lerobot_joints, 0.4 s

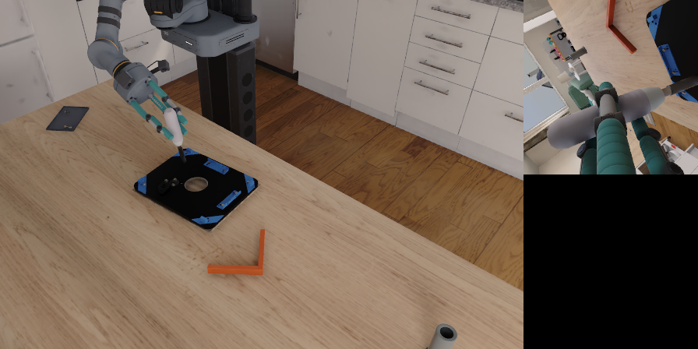R joints -21 -10 47 96 80 63 -83, 546 529 992, -3 91 -41, 30 -39 -87, 45. Torso joints 731. Base. Camera 1112 1354 1651, -56 -53 -64, -68 73 0
{"j1.pos": -20.7, "j2.pos": -9.7, "j3.pos": 47.1, "j4.pos": 95.9, "j5.pos": 80.1, "j6.pos": 62.9, "j7.pos": -82.5, "grip.pos": 35, "t1.pos": 731.2, "forward.pos": 0.0, "left.pos": 0.0, "turn_left.pos": 0.0}

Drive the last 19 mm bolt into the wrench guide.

{"j1.pos": -15.3, "j2.pos": -6.3, "j3.pos": 37.5, "j4.pos": 106.1, "j5.pos": 74.2, "j6.pos": 59.4, "j7.pos": -68.1, "grip.pos": 24, "t1.pos": 731.3, "forward.pos": 0.0, "left.pos": 0.0, "turn_left.pos": 0.0}
